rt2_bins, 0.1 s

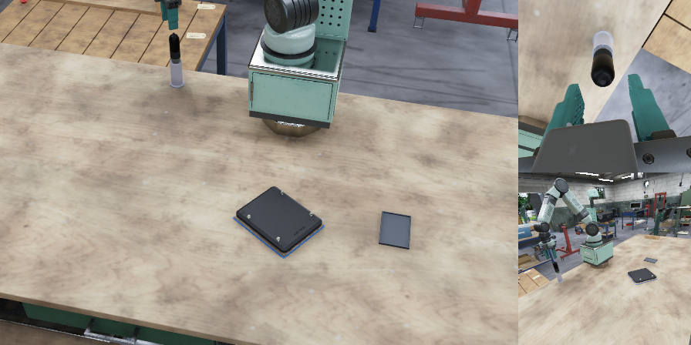R -80 -411 237, 1 -1 -100, -80 -61 0, 48. Camera 1547 168 1249, -71 -12 -69, -20 98 3

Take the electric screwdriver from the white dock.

0 127 128 128 128 130 128 124
